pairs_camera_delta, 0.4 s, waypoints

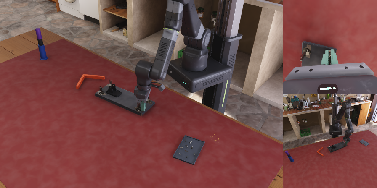R 9 68 1501, -3 81 59, -25 57 -78, 6. Base. Camera 971, 0 -81 -59

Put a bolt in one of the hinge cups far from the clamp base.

position x=+3 y=+2 z=+1 rotation rx=+2.7 ry=-5.9 rz=+8.1 grip=-6 | base forward=+0 left=+0 turn_left=+0.0
